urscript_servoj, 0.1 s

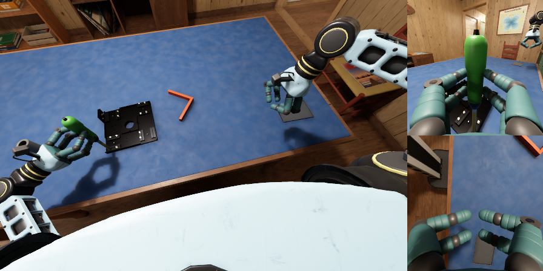R joints 41 88 -43 123 101 -82 28, 367 -303 951, -3 26 -97, 99 11 0, 9, tips 19 -13 109, 19 13 109, -19 13 109, -19 -13 109. L joints -16 12 36 104 109 -82 7, 415 303 929, 62 -78 0, -78 -62 1, 22, tips 19 19 130, 19 -19 130, -19 -19 131, -19 19 130. Torso joints 690. Base. Camera 113 -14 1369, 43 -10 -90, -22 -97 0
servoj([0.7194, 1.5359, -0.7530, 2.1532, 1.7608, -1.4296, 0.4817]) # right
rq_move(234) # right
set_thumb([0.019, -0.013, 0.109]) # right
set_index([0.019, 0.013, 0.109]) # right
set_middle([-0.019, 0.013, 0.109]) # right
set_ring([-0.019, -0.013, 0.109]) # right
servoj([-0.2769, 0.2142, 0.6312, 1.8070, 1.8976, -1.4389, 0.1298]) # left
rq_move(204) # left
set_thumb([0.019, 0.019, 0.130]) # left
set_index([0.019, -0.019, 0.130]) # left
set_middle([-0.019, -0.019, 0.131]) # left
set_ring([-0.019, 0.019, 0.130]) # left
set_torso([0.690])
set_base([0.000, 0.000, 0.0000])

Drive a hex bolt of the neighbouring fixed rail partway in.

servoj([0.7186, 1.5410, -0.7535, 2.1562, 1.7630, -1.4258, 0.4804]) # right
set_thumb([0.019, -0.012, 0.109]) # right
set_index([0.019, 0.012, 0.109]) # right
servoj([-0.2844, 0.2130, 0.6326, 1.8548, 1.8973, -1.4250, 0.1704]) # left
rq_move(239) # left
set_thumb([0.019, -0.009, 0.116]) # left
set_index([0.020, 0.020, 0.108]) # left
set_middle([-0.018, 0.022, 0.104]) # left
set_ring([-0.018, -0.023, 0.100]) # left
